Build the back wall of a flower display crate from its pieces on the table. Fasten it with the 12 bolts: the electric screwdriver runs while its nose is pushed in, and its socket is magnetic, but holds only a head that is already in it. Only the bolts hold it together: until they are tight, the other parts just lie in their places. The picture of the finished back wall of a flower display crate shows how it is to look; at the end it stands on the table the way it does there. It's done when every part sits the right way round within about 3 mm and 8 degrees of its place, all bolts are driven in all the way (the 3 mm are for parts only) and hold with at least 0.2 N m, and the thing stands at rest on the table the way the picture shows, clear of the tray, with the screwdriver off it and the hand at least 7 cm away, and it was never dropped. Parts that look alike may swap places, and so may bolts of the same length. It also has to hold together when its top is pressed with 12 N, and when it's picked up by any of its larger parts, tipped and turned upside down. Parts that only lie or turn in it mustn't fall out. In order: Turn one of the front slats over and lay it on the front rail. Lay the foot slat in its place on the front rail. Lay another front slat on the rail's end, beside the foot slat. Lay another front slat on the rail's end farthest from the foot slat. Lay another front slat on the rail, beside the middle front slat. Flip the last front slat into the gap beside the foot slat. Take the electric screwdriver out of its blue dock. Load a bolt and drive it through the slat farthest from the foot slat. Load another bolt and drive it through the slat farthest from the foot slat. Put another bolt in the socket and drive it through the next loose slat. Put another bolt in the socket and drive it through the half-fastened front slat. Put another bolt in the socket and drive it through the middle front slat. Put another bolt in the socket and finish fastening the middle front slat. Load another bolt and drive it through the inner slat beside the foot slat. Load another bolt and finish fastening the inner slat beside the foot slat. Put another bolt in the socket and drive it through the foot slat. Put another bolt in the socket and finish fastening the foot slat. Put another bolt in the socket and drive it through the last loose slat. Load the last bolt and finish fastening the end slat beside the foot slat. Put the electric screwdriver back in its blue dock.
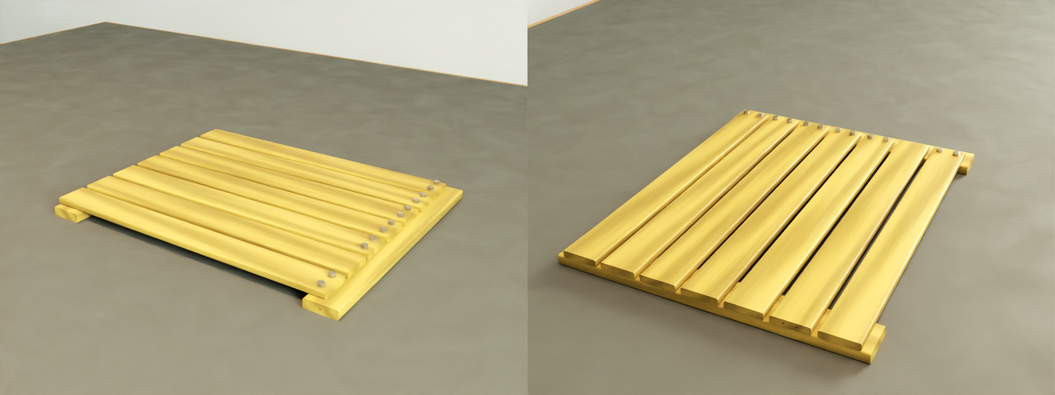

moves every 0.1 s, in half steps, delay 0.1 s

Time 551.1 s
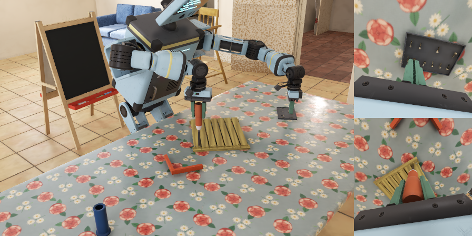C525 R518664593501600502404500527034e445590577 L640696666496600497520504598002e606629734

L408498455495486524500e499504492
L402500451493484525500
L400498452494482527500
L398498453496482526500
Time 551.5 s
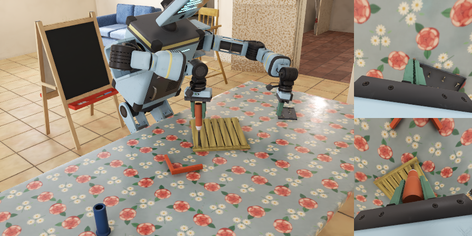C525 R518665593501600502404501527034e445591577 L619696656479597492506510599002e606631732

L398500451496484526500
L399500450497484528500
R500510500 L402498451497484528500
L400498452499484527500
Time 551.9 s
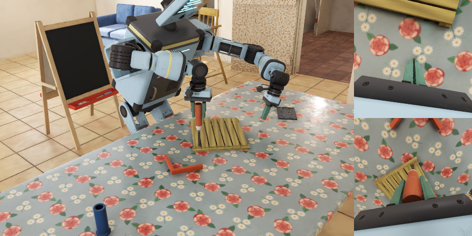C525 R518665593501600502404501527034e445591577 L600696647463592487494512599002e604634729

L399496450499484527500
L399496450499486527500e485520472
L400496452499486527500
L400496452501486528500
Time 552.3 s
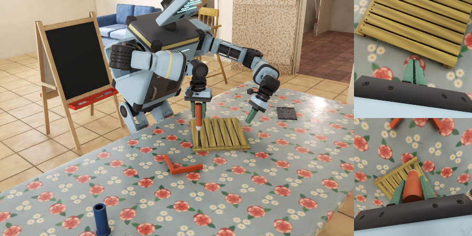C525 R518665593501600502404501527034e445591577 L578695636448583481480510598002e601639723

L403496453501486528500
R498510501 L411498456501488526500
L420502461502490523500
L439508470501492517500
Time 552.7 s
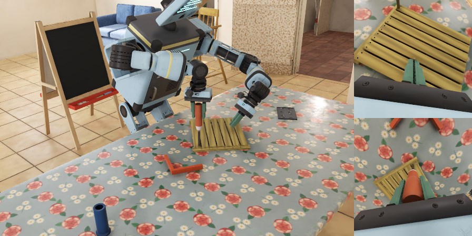C525 R518665593501600502404501527034e445591577 L557694627434572476470503595002e596645716

L461514480501494513500
R500510500 L483518490
L494520496
L500516500
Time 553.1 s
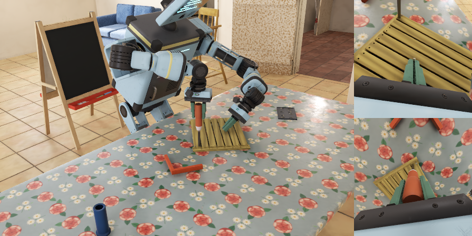C525 R518665593501600502404501527034e445591577 L550698623430567475466500594002e592651713

L500512500
hold
hold
R499510498
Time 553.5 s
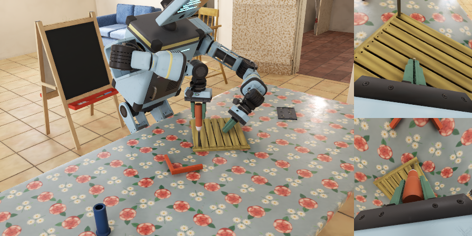C525 R518665593501600502404501527034e445591577 L549699623430566474466500594002e592651713

hold
hold
hold
R500510500
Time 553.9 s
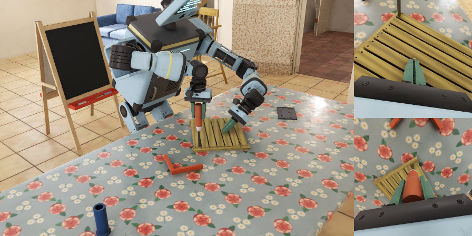C525 R518665593501600502404501527034e445591577 L549699623430566475466500594002e592651713

hold
hold
hold
hold
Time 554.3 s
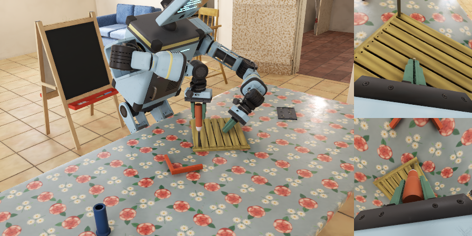C525 R518665593501600502404500527034e445591577 L549699623430566475466500594002e592651713

hold
hold
hold
hold
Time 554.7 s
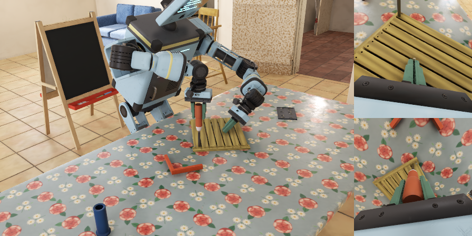C525 R518666593501600502403500526034e445591577 L549699623430566475466500594002e592651713

hold
hold
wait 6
R499504498
R499494498
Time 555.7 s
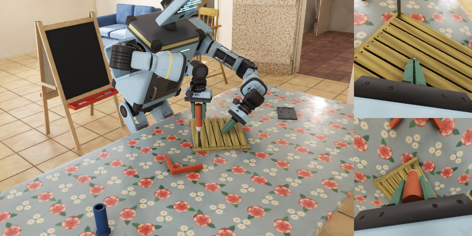C525 R518665593501600502404500527034e445591577 L549699623430566475466500594002e592651713

R498484501
R498478501
R500468500
R500470500
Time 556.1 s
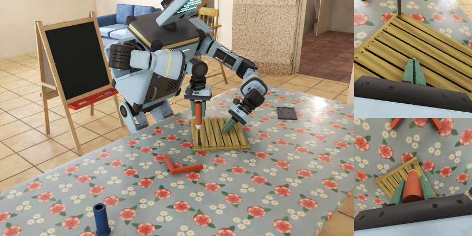C525 R518661593501600502404501527034e444589577 L550699623430566475466500594002e592651713

R504474500 L500504500
R515468504504500498500 L500498500
R530464509507500495500 L503490501500498500500
R552466514509500492500 L513480499498494501500
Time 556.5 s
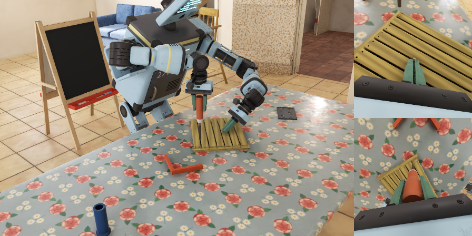C525 R521655594503600505404501527034e445587578 L550698623430567474466500594002e592651713

R572472521512500488500 L530476498497486503500
R589478524516500486500e557502510 L549474496494476507500
R598482525517500484500 L565474493491468510500
R600482528519500483500 L577476490490462513500
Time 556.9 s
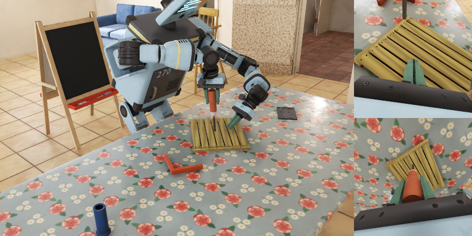C525 R537650598511598514404507527034e454588579 L557693622432563463453502588002e595649717

R597486527519500483500 L581482491491460515500
R596482525519500483500 L578478490490462513500e517504543
R589484524517500484500e560520522 L567482493491466510500
R573492522514500487500 L548486494493476510500
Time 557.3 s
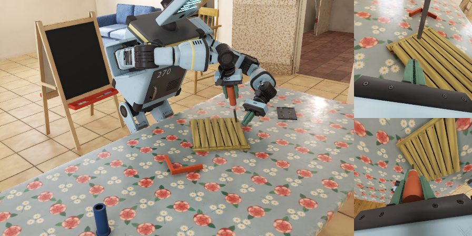C525 R560647605523593530405515528034e471594584 L576688620441553439428501569002e598651729

R556492517509500490500 L529488496494486507500
R533500510 L514496498
R515502504503500497500 L504502498500498500500
R504502500
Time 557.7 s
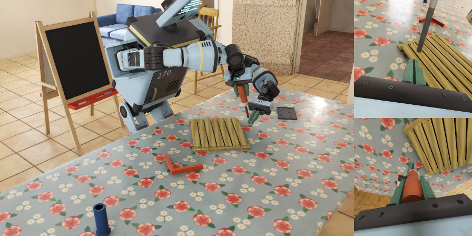C525 R569646607528590534406518529034e477596587 L580687619444549434424500565002e599651731

hold
hold
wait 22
R500500500
R501508497
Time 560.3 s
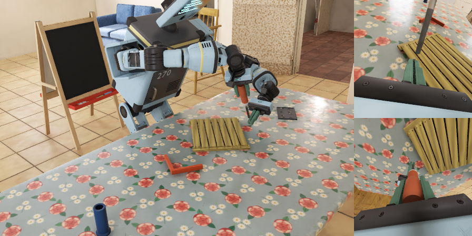C525 R569646607528590534406518529034e477596587 L580687619444550434424500565002e599651731

R501514497
R502514499
R503510501
R502508504 L501498502
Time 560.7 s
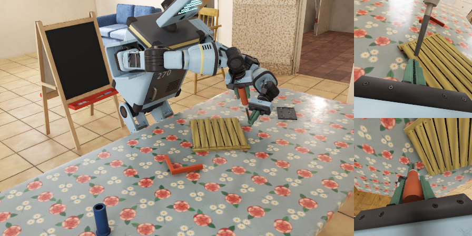C525 R569649607528590534406518529034e477598587 L580687619444550434424500565002e599651731

R502506504
R502506504
R503508503
R504514505
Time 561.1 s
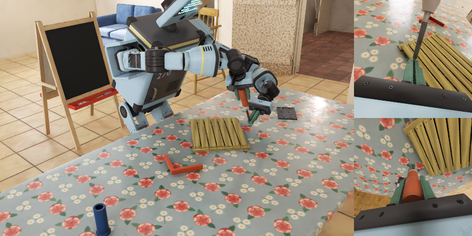C525 R570651607528590534406518529034e478598587 L580687619444550434424500565003e599651731

R505516507
R503512507
L497492497
R502506504
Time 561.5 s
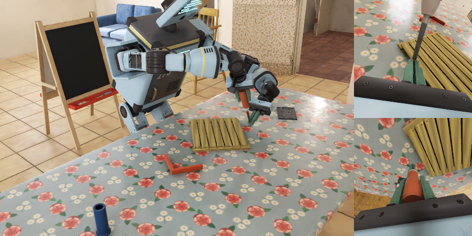C525 R570653608528590534406518529034e478599587 L580688620444551434424500564003e599651731

R503506501
R502506499
R500504500
R497498499
